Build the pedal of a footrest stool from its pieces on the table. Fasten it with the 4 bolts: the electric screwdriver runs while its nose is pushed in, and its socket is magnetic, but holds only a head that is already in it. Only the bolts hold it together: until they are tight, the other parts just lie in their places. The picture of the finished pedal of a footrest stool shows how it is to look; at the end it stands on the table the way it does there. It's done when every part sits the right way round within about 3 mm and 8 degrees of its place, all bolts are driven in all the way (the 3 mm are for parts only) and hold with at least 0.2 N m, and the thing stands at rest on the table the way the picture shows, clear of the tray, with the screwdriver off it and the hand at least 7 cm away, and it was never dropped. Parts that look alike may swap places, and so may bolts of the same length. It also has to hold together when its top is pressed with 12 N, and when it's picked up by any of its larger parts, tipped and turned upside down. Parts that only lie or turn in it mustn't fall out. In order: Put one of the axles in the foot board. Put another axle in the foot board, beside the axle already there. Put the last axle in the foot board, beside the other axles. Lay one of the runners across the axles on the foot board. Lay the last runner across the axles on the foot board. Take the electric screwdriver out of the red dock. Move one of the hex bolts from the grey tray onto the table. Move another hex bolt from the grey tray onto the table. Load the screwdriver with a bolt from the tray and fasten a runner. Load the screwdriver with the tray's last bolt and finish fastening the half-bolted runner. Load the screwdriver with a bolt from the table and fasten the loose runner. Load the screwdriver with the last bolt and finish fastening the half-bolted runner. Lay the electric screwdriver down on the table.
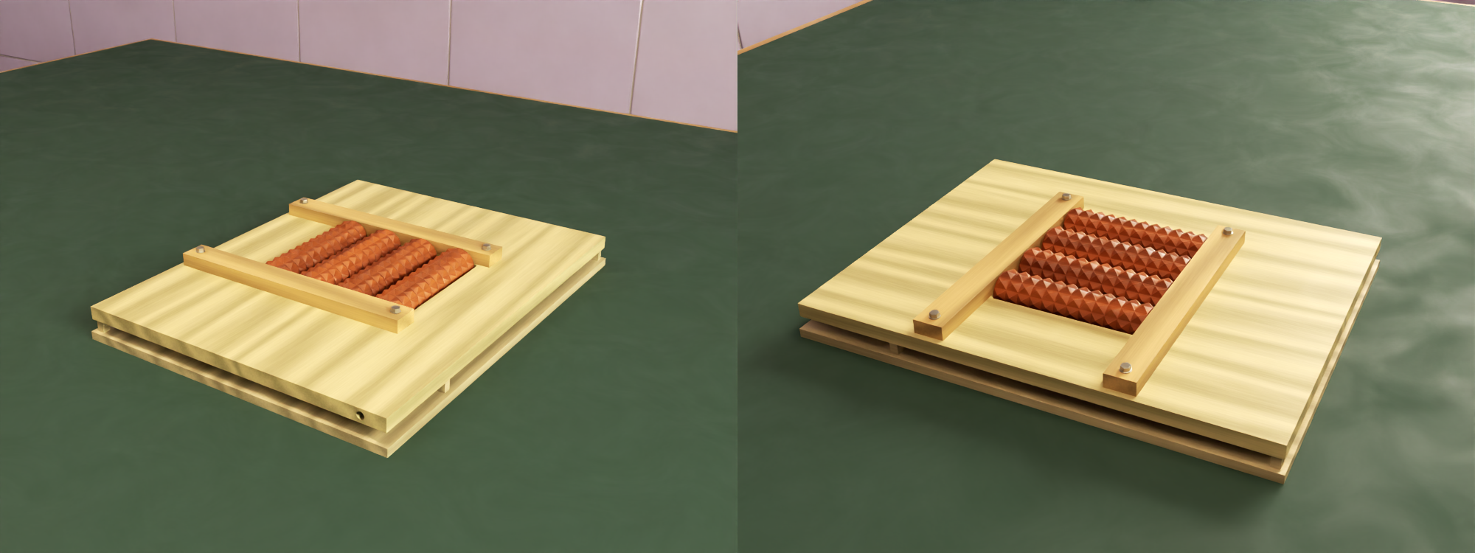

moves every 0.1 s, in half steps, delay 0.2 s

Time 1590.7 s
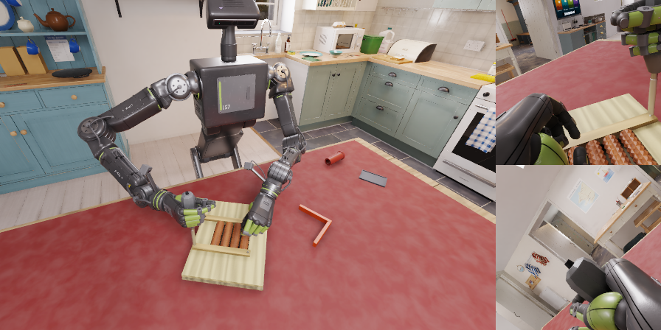C536 R478617364598494519519491402000t515551623i516560624m506543578r490538574l478536571e375597425 L500651368450586485508521597003t517466607i518440608m507457575r490460566l479461559e555630468

hold
hold
hold
hold
hold
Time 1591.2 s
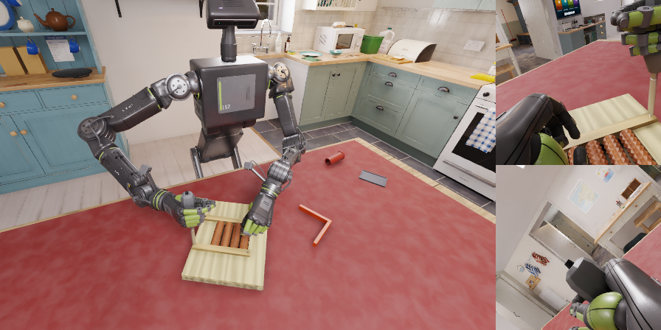C536 R478617364598494519519491402000t515551623i516560624m506543578r490538574l478536571e375597425 L500651368450586485508521597003t517466607i518440608m507457575r490460566l479461559e555630468

hold
hold
hold
hold
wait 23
